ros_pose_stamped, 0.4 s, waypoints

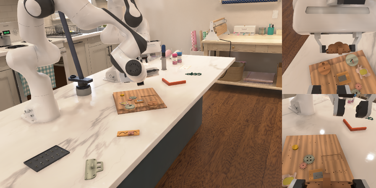R 496 -69 189, -40 82 -41, 86 49 14, 60. L 471 20 253, 37 -61 -70, -89 -44 -9, 20. Camera 1167 -1151 567, -50 80 -35, 86 51 -6
right_pose: {position: {x: 0.4957, y: -0.0685, z: 0.1892}, orientation: {x: -0.388, y: -0.745, z: -0.322, w: 0.436}}
right_gripper: {position: 0.0604}
left_pose: {position: {x: 0.4705, y: 0.0205, z: 0.2531}, orientation: {x: 0.775, y: -0.500, z: 0.348, w: 0.169}}
left_gripper: {position: 0.0201}

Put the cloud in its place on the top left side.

right_pose: {position: {x: 0.5006, y: -0.0279, z: 0.2008}, orientation: {x: -0.397, y: -0.689, z: -0.348, w: 0.497}}
right_gripper: {position: 0.0520}
left_pose: {position: {x: 0.4706, y: 0.0204, z: 0.2532}, orientation: {x: 0.775, y: -0.500, z: 0.348, w: 0.169}}
